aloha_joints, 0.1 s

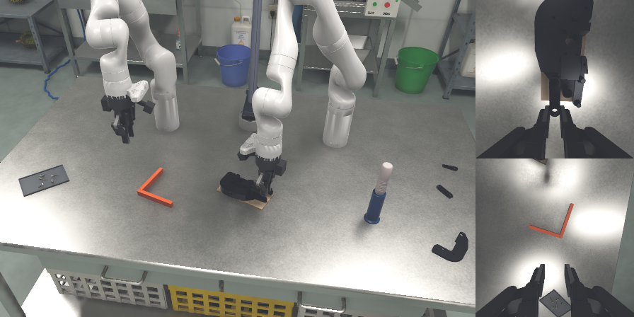R joints -40 21 -54 105 19 63 69, 431 -323 231, 1 0 -100, 100 0 1, 30. L joints 45 36 21 107 -20 40 97, 438 100 74, 0 -1 -100, -94 34 0, 15. Camera 1390 157 978, -76 -12 -64, -15 99 0
[0.788, 0.635, 0.364, 1.861, -0.346, 0.699, 1.699, 0.18, -0.693, 0.374, -0.942, 1.835, 0.336, 1.099, 1.204, 0.35]

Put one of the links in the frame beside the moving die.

[0.781, 0.647, 0.355, 1.867, -0.352, 0.681, 1.704, 0.00, -0.693, 0.373, -0.942, 1.835, 0.336, 1.099, 1.204, 0.35]
